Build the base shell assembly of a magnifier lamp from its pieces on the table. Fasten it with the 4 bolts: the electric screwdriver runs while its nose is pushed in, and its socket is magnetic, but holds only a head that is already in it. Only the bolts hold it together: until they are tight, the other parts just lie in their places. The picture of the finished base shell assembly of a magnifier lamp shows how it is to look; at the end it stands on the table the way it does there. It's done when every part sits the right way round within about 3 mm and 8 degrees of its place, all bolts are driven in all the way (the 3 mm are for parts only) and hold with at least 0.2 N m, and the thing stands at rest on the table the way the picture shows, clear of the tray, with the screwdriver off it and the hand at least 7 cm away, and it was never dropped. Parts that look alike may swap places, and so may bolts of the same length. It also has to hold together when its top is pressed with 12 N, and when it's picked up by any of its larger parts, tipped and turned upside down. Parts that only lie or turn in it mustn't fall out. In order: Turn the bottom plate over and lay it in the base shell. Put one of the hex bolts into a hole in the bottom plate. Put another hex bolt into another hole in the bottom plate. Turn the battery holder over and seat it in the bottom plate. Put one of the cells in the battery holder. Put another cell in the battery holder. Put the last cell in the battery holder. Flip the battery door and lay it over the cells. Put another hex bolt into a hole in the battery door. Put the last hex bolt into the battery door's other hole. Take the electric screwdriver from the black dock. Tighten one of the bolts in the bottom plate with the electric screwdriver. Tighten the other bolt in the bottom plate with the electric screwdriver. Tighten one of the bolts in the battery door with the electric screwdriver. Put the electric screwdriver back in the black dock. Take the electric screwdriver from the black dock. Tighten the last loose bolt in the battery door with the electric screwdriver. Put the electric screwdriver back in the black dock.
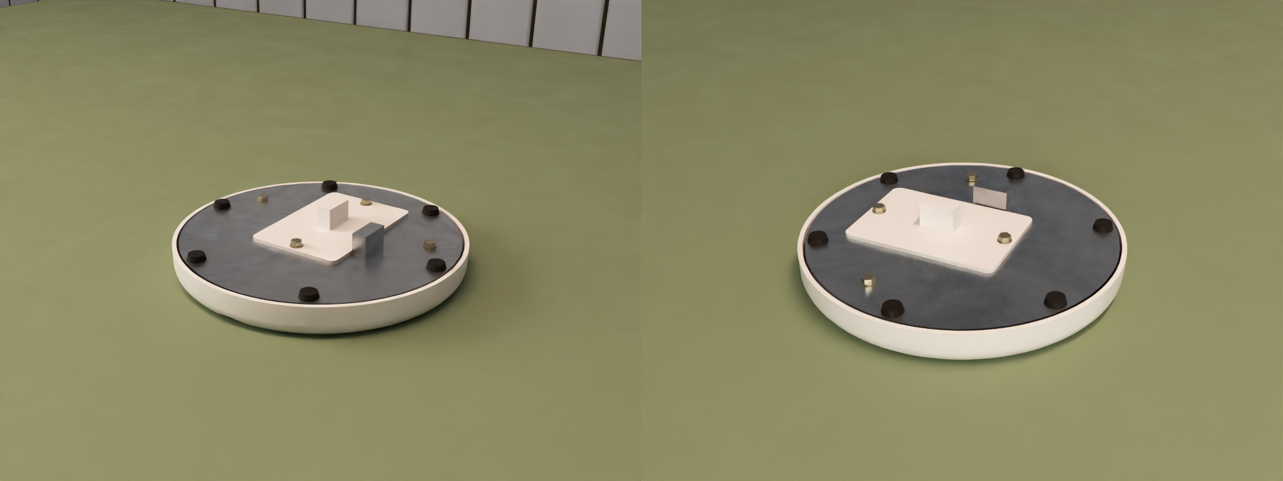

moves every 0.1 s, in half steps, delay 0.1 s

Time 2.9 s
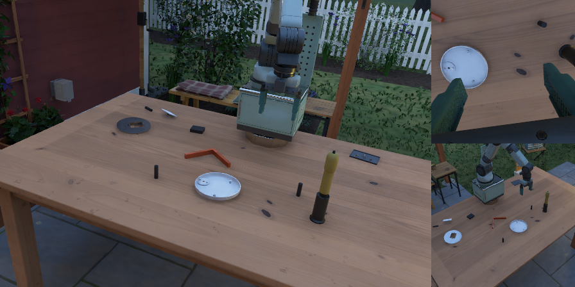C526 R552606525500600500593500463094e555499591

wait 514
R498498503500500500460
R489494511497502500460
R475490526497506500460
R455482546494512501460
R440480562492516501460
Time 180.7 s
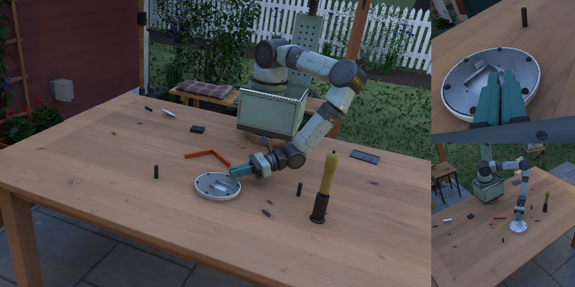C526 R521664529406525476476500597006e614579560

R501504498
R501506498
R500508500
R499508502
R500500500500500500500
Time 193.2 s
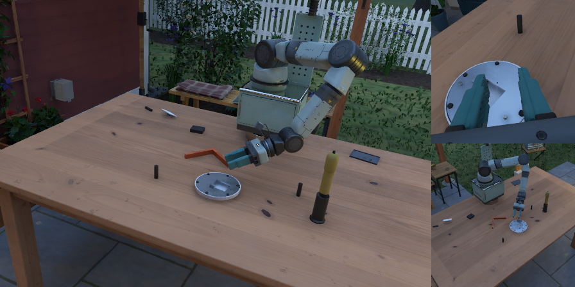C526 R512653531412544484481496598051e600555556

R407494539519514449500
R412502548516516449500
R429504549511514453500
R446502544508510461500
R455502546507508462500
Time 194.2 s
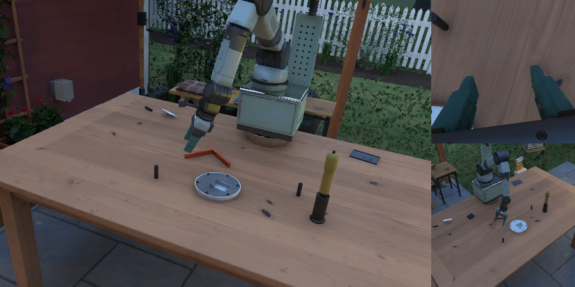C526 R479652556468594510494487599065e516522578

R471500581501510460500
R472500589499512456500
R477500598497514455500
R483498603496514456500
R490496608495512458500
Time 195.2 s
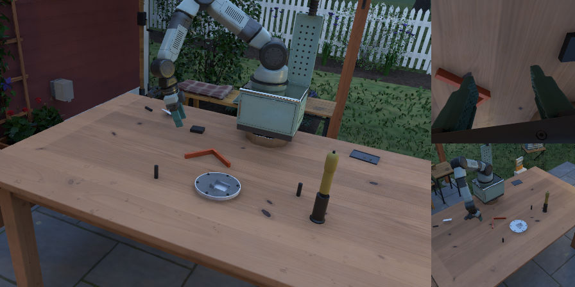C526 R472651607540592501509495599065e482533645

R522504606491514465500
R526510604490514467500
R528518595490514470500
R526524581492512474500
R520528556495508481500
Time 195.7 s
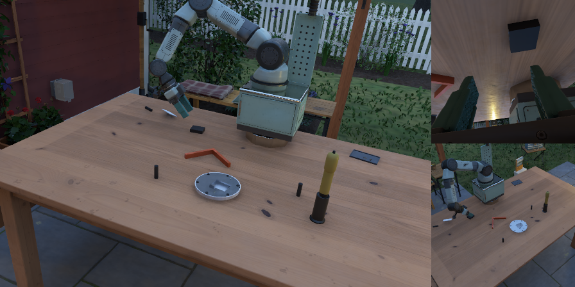C526 R478653633564576487521499598065e482544667

R511530529497504490500
R504522511
R500512503
R500502500500500500500
hold
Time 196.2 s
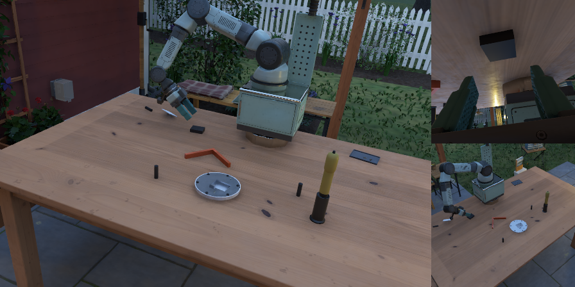C526 R480658638569571483524500597065e481549670

hold
hold
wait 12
R503506500
R507516498
R514532495
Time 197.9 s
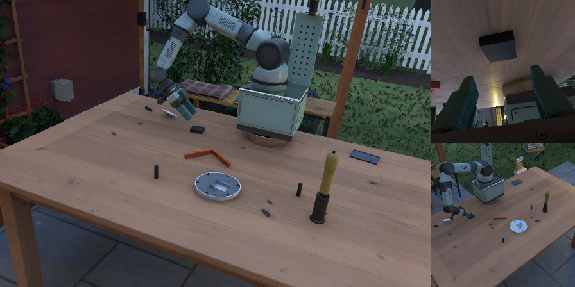C526 R481659638569571483524500597065e481550670

R520546493500498500500
R526548492
R528542494
R522530494
R519522495
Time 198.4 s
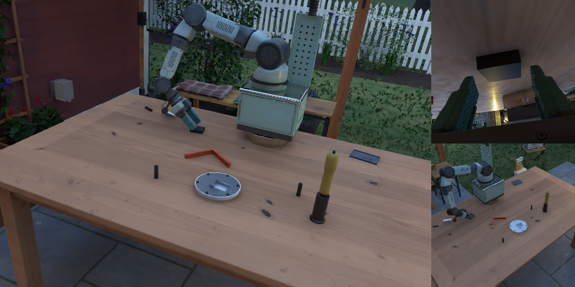C526 R487670636569571484523500597065e478557670

R512512497
R506506499
hold
R500500500500500500493
hold
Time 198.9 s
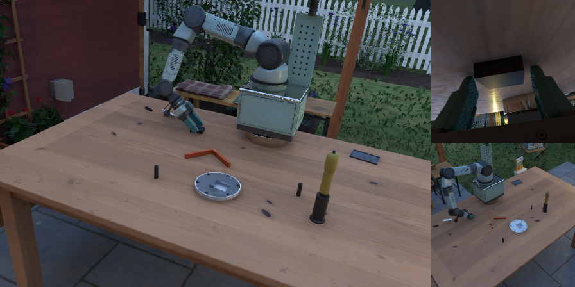C526 R489672636569571484523500597065e478558670

hold
R500500500500500500493
hold
R500500500500500500493
hold
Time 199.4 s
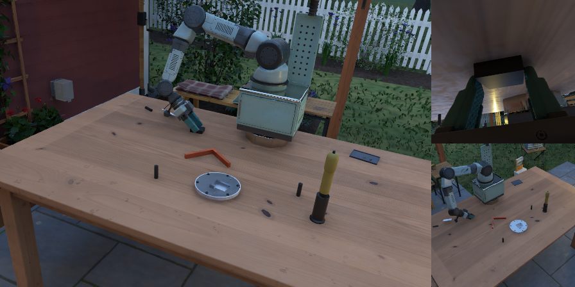C526 R489672636569571484523500597047e478558670

R500500500500500500493
hold
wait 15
R500498500
R500488500
R500472500
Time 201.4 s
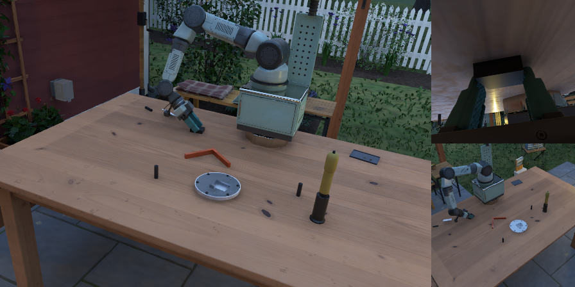C526 R489671636569571484523500597046e478557670

R498456493510504503500
R492446484524510506500
R486448469543520510500
R481458460557528514500
R480466457567534519500
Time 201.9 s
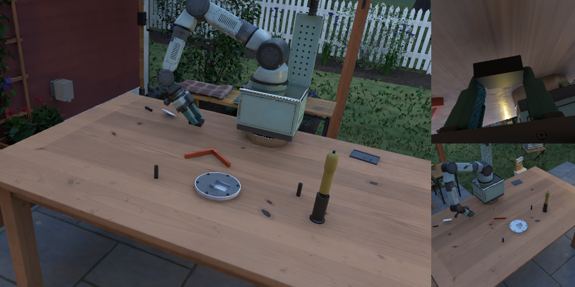C526 R486659630562578497537475589046e480540655

R480468457567536521500
R478474453565536527500
R477482452562538530500
R478490453562538535500
R478500453560538536500
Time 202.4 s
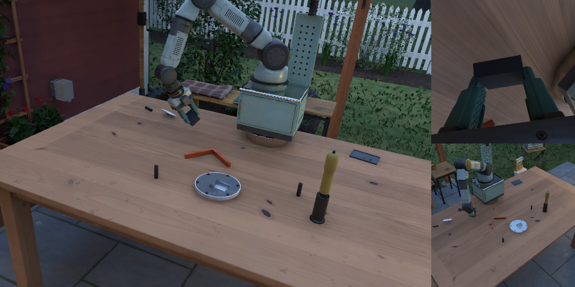C526 R480653618545585527572448546046e485529620

R478510453558538540500
R475520453557540544500
R477528454552538548500
R480536454549534551500
R480542457547532551500
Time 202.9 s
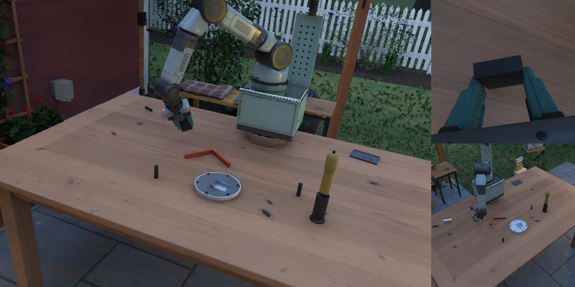C526 R474659606525579556596473495046e493539586

R481546460542528547500
R488542473527518534500
R495534486512508517500
R498520496504504505500
hold
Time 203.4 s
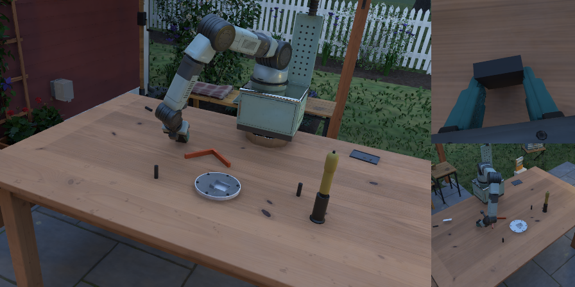C526 R472668600516570569597500477046e499555570

hold
hold
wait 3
R500502500
R502504501
R502506501
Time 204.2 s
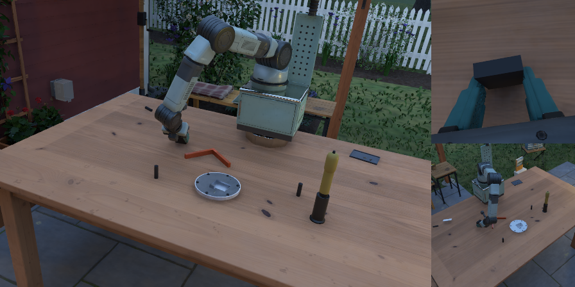C526 R472669600516570569597500477046e499555570

R503506500
R501508498
R500508500
hold
R500500500
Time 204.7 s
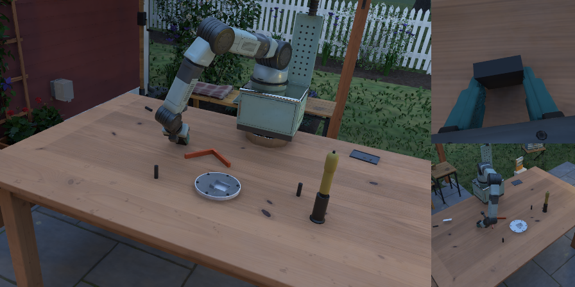C526 R472670600516570570597500477046e499556570

hold
hold
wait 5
R500500500500500500519
hold
hold
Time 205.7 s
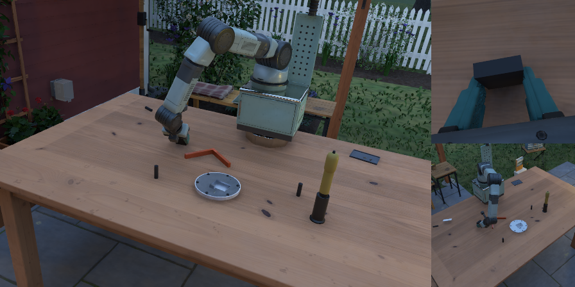C526 R472670600516570569597500477054e499556570

hold
hold
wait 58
R498494496
R499482489
R496466476499502502500
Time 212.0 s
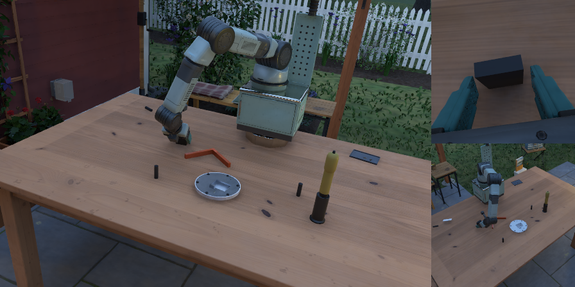C526 R472668599516570569597500477065e499555570

R492452468498502503460
R492454474492512514460
R498464486482528529460
R502482501474542540467
R503492510470548542500
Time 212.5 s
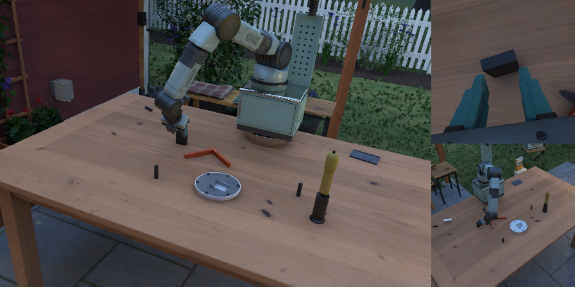C526 R471659594513581557590514459024e503541573

R503498515468552538500
R502498514466556534500
R502498514466556532500
R503498512465558529500
R503498512464558523500
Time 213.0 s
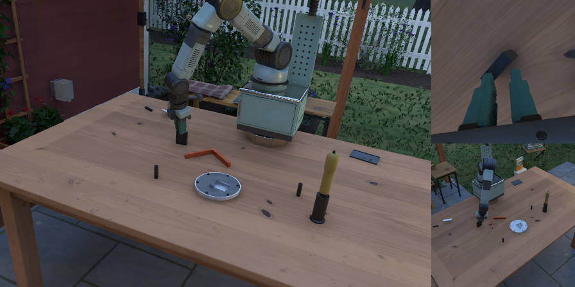C526 R472658597506597525552518417020e502527585

R503498512463560519500
R503498515462562513500
R505498514461560508500
R502498514461558505500
R501498511460554502500
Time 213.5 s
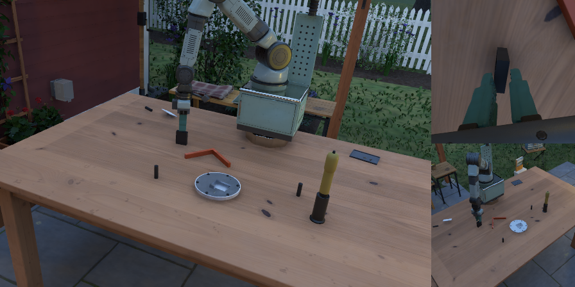C526 R473658601498599490499490401020e492521617

R503498510461552498500
R503498510461552495500
R503500510459552491500
R503500512455554486500
R503500512453554482500
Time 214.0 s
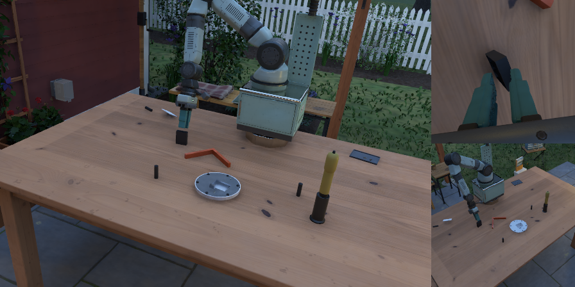C526 R473658604491591458452459422020e488532665

R501500511453550479500
R502500514450550477500
R501500516448548472500
R502500514450544469500
R505500514451540465500
